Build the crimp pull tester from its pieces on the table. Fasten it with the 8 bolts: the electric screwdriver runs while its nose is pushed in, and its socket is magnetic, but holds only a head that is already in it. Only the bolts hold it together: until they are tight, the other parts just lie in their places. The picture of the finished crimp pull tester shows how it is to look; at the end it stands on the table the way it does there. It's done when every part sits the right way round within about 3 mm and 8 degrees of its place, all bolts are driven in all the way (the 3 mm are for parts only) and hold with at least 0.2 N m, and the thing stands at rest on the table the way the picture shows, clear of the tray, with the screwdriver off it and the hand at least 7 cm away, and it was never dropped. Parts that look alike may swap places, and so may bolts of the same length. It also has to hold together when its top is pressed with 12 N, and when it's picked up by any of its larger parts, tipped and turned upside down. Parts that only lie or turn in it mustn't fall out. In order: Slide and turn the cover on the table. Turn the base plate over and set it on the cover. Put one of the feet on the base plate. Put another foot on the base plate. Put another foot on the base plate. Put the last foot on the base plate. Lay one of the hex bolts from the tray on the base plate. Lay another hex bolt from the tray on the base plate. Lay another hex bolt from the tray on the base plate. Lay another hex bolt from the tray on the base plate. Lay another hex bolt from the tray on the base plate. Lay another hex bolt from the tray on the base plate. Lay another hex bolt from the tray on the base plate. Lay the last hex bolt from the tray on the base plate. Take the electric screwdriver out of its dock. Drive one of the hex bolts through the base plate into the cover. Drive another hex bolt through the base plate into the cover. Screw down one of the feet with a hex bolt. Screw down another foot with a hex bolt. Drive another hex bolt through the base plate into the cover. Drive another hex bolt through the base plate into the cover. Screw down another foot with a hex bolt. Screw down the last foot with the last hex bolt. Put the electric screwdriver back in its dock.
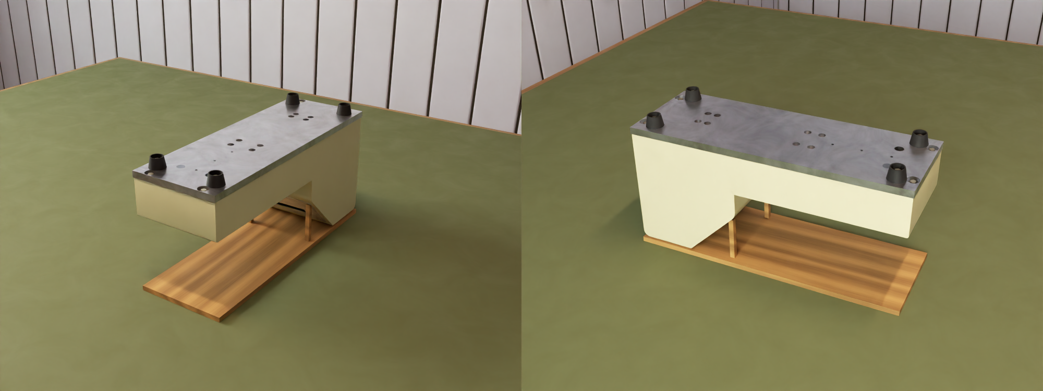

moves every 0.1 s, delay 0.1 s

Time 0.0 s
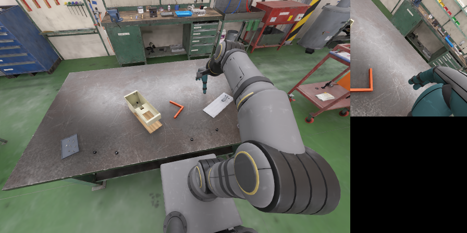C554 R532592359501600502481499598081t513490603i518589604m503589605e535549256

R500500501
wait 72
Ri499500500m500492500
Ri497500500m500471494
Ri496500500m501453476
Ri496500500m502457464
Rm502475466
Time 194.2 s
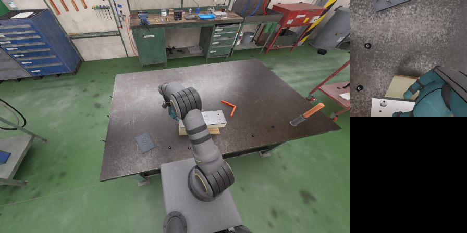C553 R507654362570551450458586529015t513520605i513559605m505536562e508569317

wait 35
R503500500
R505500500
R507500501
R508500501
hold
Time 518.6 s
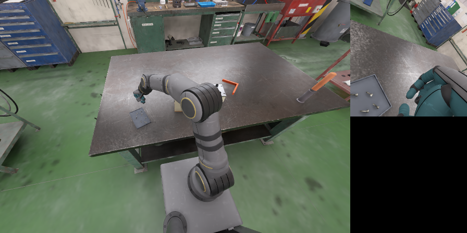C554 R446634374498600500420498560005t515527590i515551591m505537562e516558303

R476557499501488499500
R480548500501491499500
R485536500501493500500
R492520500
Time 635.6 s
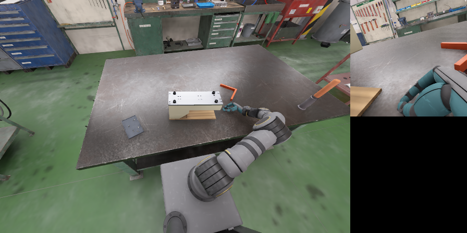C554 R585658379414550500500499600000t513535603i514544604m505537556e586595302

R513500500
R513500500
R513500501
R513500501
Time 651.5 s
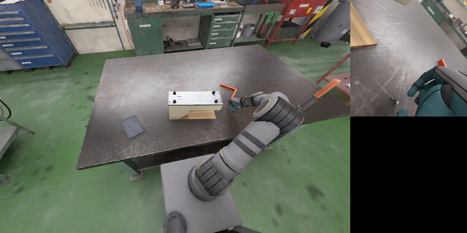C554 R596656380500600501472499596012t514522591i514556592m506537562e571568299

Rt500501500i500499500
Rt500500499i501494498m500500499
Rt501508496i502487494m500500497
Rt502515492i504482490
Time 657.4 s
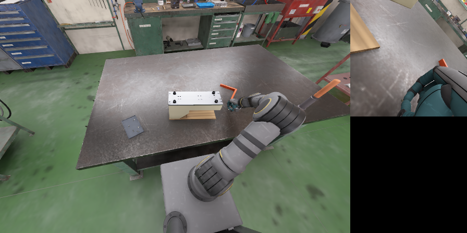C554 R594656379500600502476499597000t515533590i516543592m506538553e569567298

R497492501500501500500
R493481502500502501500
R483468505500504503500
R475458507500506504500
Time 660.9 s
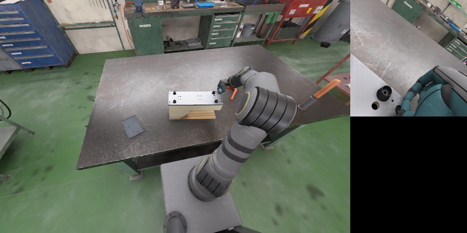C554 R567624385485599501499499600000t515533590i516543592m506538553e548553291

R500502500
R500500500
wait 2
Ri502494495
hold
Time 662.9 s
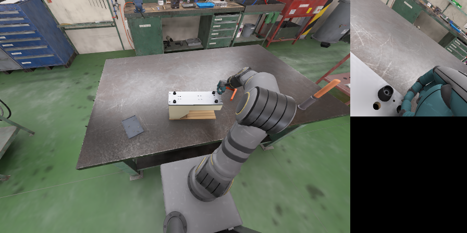C554 R566624385485599501498499600000t515533590i516543591m506537556e548553291

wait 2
Rm500501499
Rt500501500
Ri500497498m499500500
Rm500500501
R499500500i500498499m500499502
R498501500
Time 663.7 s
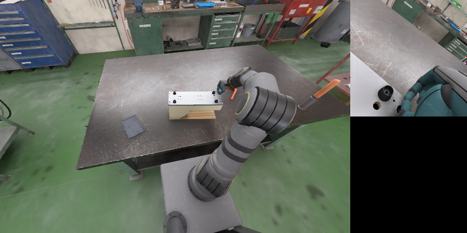C554 R566624385485599501498499600000t515533590i516543591m505537556e548553291

Rm500500502
R498501501
Rt501500500m500500502
hold
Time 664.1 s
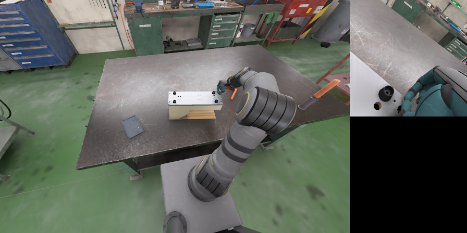C554 R566624385485599501499499600000t514533590i516543592m506537558e548553291

hold
hold
Ri500499499
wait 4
Re496500502
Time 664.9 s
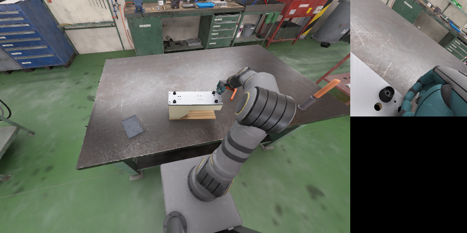C554 R566624385485599501499499600000t515532590i516543591m506536559e548553291

Ri500499500
Rt500499500i500501500
R500500500t500498500i500502500
Rt500497500i500503500
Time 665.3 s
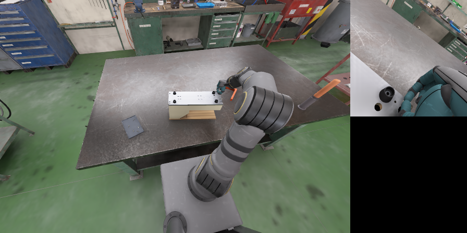C554 R566624385485599501498499600000t515532590i516544591m506536559e547553292

hold
R500499501
R500497501
R500494500t500497500i499503500
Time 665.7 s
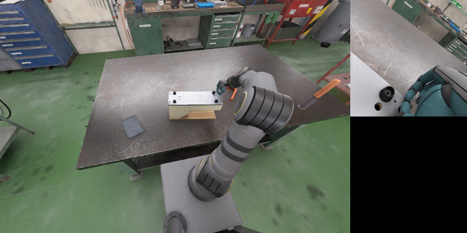C554 R566624385485599501498499600000t515530590i516546591m506536559e547552292

R500490500t500499500i499504500m500500502
R500489500
Rt500500501
Rm500500502
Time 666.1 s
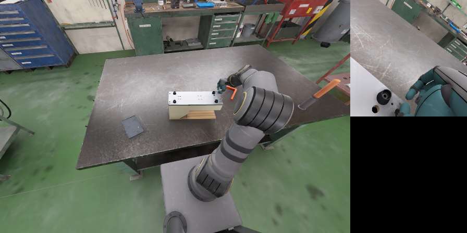C554 R566621385485599501499499600002t515528590i515550591m506536561e546552291

hold
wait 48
R497498500500499500500
R488492497500496500500
R476485494501493499500
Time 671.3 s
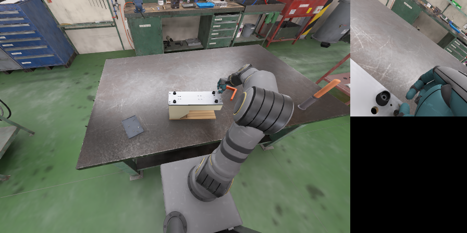C554 R566620385485599501498499600003t515528591i515550591m506536562e546552291

R462476491501489499500
R453469489501486499500
R447466487501484499500
R445465486501483499500
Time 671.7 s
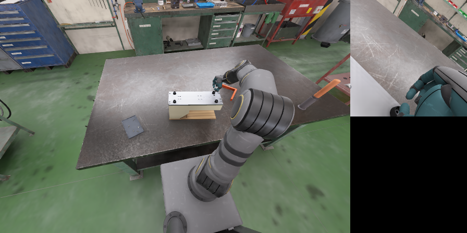C554 R554613382486599501486497599003t515528591i515550591m506536562e540549285

R443467485501482498500
R441470484501481498500
R439476483501481499500
R437481483501480499500i500501501
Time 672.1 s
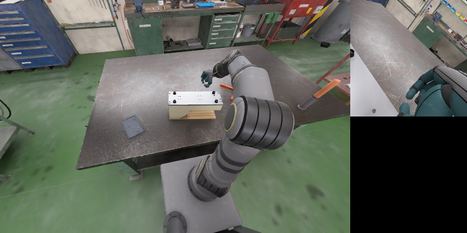C554 R538603378488599500469497595003t515528591i515550591m506536562e536548280

R437487483501480499500
R435491484501480499500i500501500
R435496483501480499500
R435498482502480499500t500499500
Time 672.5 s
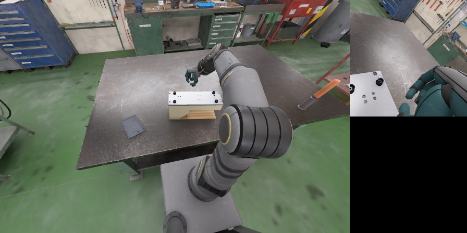C554 R514598372491600499446496584003t515528591i515551592m506536562e531547275

R436500481502480499500
R436500481502480499500
R435501483501480498500
R434502484501480498500
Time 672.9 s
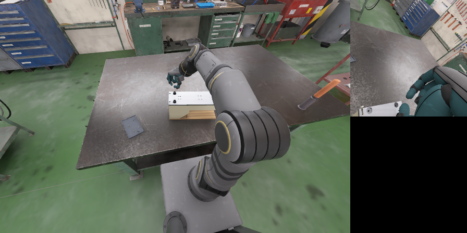C553 R496596369492600499429495570004t514528591i515551591m506536562e532545277

R433504484501480499500
R433508483501480499500
R435517483502481499500
R440528484502482499500i500501500
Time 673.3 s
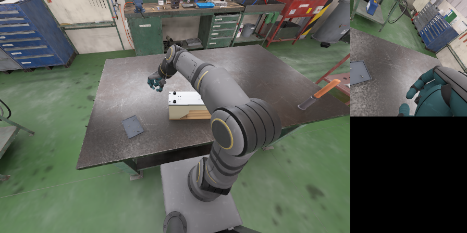C553 R474597363495600499415497552004t514527591i515551591m506536562e531546282

R447540487502484500500
R453548488501486500500
R459554489501488500500
R464556490501489499500
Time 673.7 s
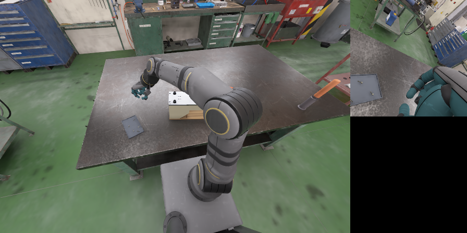C553 R454611358497600499406497534005t514527591i515552592m506536562e529549294

R467557491501489499500
R468557492501489499500
R468558491501489500500
R467558491501490500500t500499500
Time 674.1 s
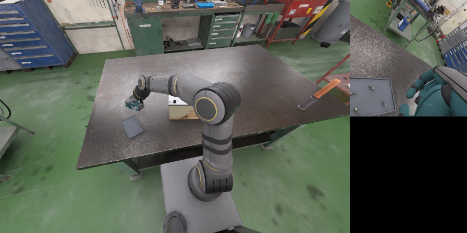C553 R443629355498600500402498521005t514527591i515552592m506536562e524555306

R468556490501490500500
R470550492501491500500
R476540493501492500500
R483529496501494500500
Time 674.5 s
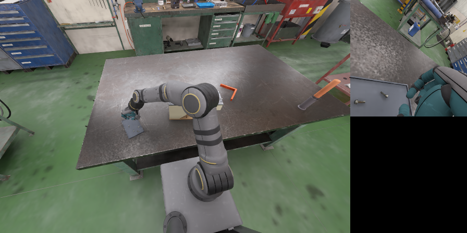C553 R432647351499600500401499510005t514527591i515552592m506536562e516565315

R491517498
hold
hold
hold
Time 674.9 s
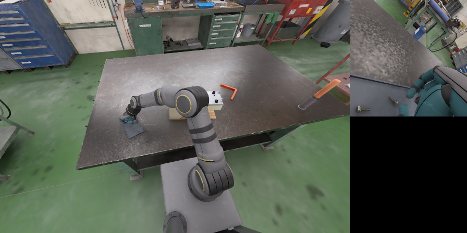C553 R429653351499600501400499506005t514526591i515552592m506536562e514568317

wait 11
R500500499
R500503495500499500500
R500506492500498500500
R501509492
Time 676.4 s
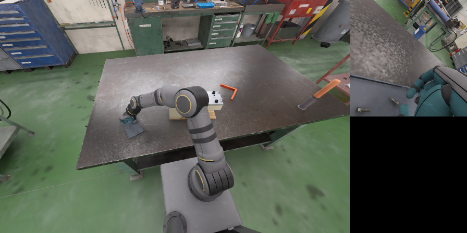C553 R429654350499600501400498506005t514526591i515552592m506536562e514568317

R501509494500498500500
R501507497
hold
hold
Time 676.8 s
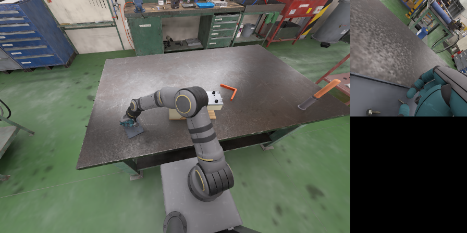C553 R429656348499600501400499504005t514526591i515552592m506536562e514569318

hold
R501499500
hold
R501499499
R501501499
hold
R501502499
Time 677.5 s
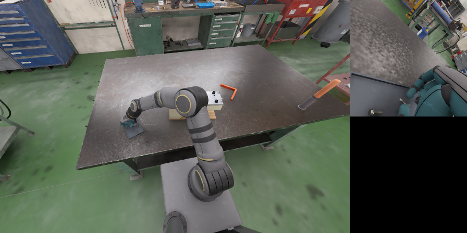C553 R429657348499600501400498504005t514526591i515552592m506536562e514568318

R500502499
R500502499
R500502500
R501502500
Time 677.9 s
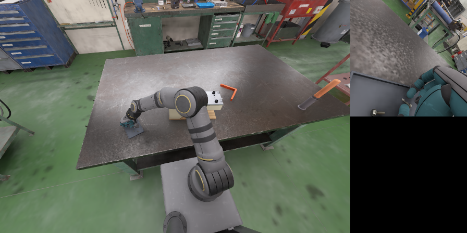C553 R429657347499600501400499504005t514526591i515552592m506536562e513569318

R501502501
R501499500
hold
hold
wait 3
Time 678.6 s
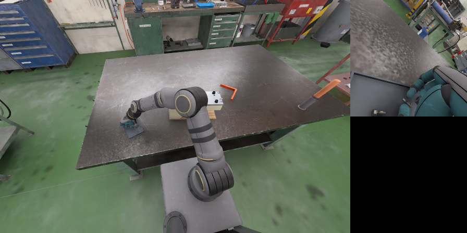C553 R429658347499600501400499504005t514526591i515552591m506536562e513569318

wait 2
R501500501t500501500i500499500
Rt500505500i500495500
hold
R500500500i500495500
Rt500503500i500495500
hold
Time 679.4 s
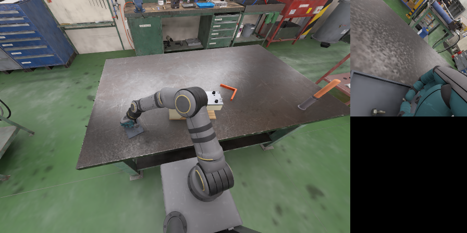C553 R429658347499600501400498504000t515531591i516546591m506536562e513569318

R501500500t500503500i500496500
Rt500504500
Rt500500499i500499500
Rt501502498i501498498m499500499
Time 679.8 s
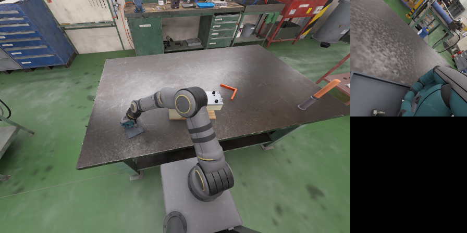C553 R429658347498600501400498504000t514533591i516544592m506536562e513569318

Rt501502498i501497498m500500498
Rt501503498i501496498m500500497
Rt500503499
Rt500504498m500500497
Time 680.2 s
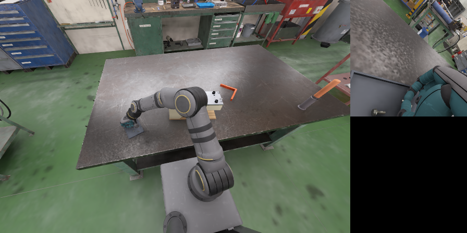C553 R429658347499600501400499504000t515533590i516544591m506536560e513569318

Rt500505498i500495498
Ri501495497m500500497
hold
Rm500500497
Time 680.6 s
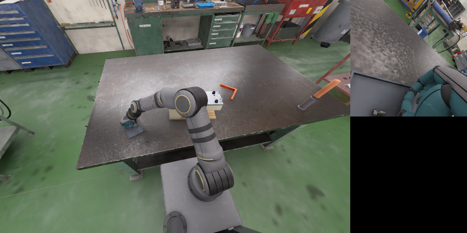C553 R429658347499600501400499504000t515533590i517543591m506537557e513569318

hold
R501499501t501506497m500500498e503502503
R501492501m500501498
R501486501
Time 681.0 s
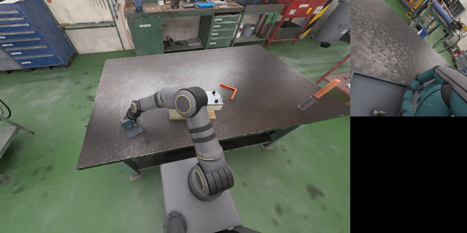C553 R429658347499600501400499504000t514533590i518543591m506537554e514569318

R500486501
hold
Ri499494496
Rt502505497
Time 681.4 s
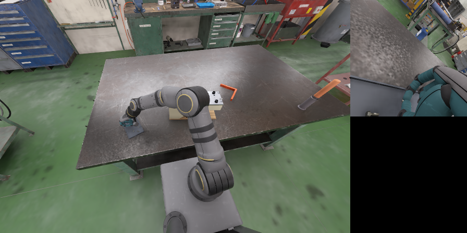C553 R429654348499600501400499504000t514533590i518543591m506538553e515568318

hold
R501499500
hold
hold
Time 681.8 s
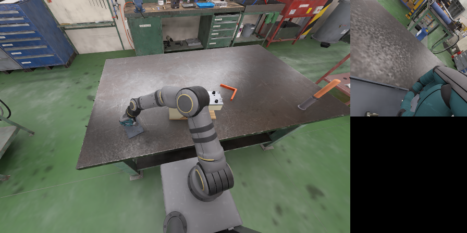C553 R429654348499600501400499504000t515533590i516543591m506537553e515568318

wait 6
Rt500505497
hold
hold
hold
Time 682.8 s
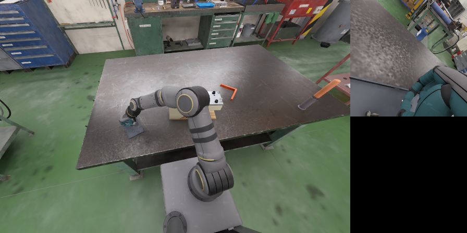C553 R429654347499600501400499504000t515533590i516543591m506537553e515568318

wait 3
R503491501500501500500
R508479502500502500500
R516465503499505500500
R524455504499507500500
R531448506498509501500
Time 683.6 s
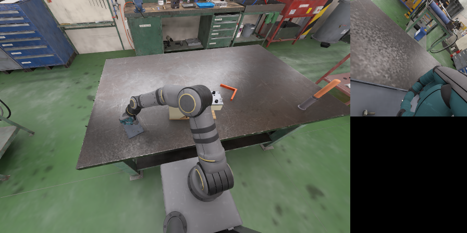C553 R431649348499600501400499506000t515533590i516543591m506537553e517565315

R534444508498510501500t500505498
R535442509498510500500
R534441509498510500500
R534441509498510500500
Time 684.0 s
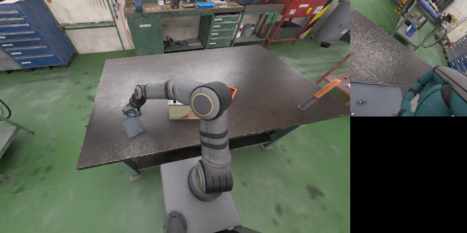C553 R441632350498600500401498516000t515533590i516543591m506537553e525555306

R534440508499511500500
R536441508499511500500
R537442508498511500500
R543447510498513501500
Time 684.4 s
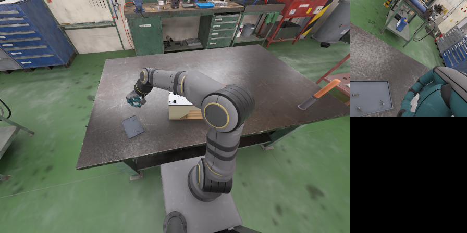C553 R452612353498600499404498528000t515533590i516543591m506537553e530549293

R548454511498514501500
R556464514498516501500
R560474515497518500500
R564484517497519500500
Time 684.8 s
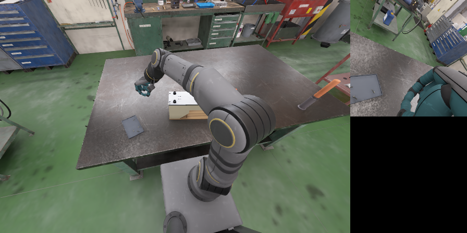C553 R466597356496600498410498543000t515533590i516543591m506537553e531546282

R566492518497520500500
R567496518497520501500
R567498517497520501500
R567499516497520501500
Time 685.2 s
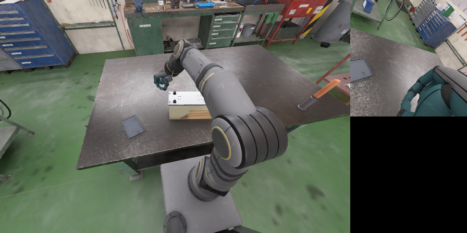C553 R487593362495600496421499561000t515533590i516543591m506537553e531545275

R567499515497521500500
R568500515497521500500
R568502515497521500500
R567505515498520500500
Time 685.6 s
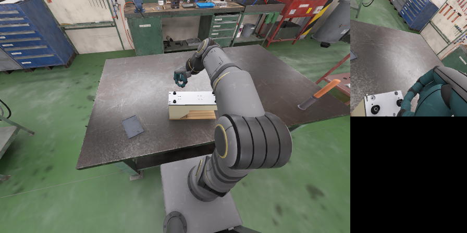C553 R511593368492599493440500580000t515533590i516543591m506537553e532545275

R566508514498520501500
R564512514498519500500
R563517514498519501500
R562524514498519500500
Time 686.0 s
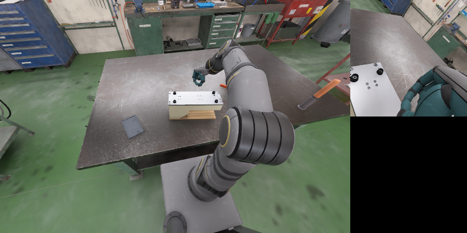C554 R533597370489599493461502592000t515533590i516543591m506537553e533547275

R561529513498519500500
R559533513498518500500
R558535513498517500500
R554536513498516501500
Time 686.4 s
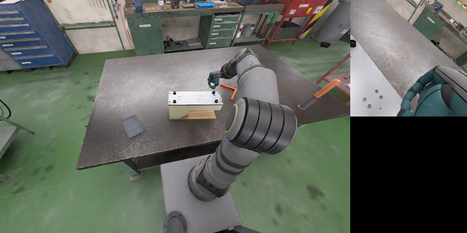C554 R550605373487599493478504598000t515533590i516543591m506537553e537548280

R548535511498515500500
R535533507499511500500
R520529504
R509521502500503500500
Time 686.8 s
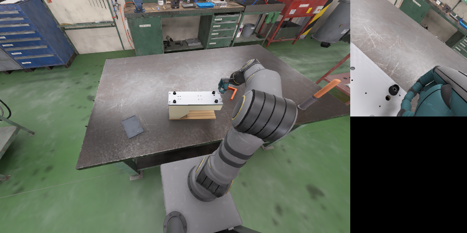C554 R566618377485599493496506600000t515533590i516543591m506537553e544550287

R503512501
hold
Rt499505498
hold
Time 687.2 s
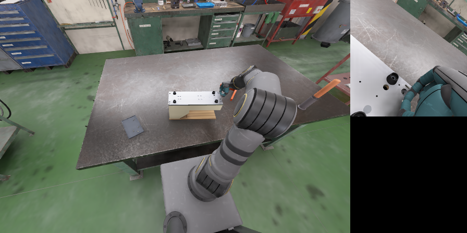C554 R568622377485599493498506600000t515533590i516543591m506537553e545551288

hold
hold
hold
hold
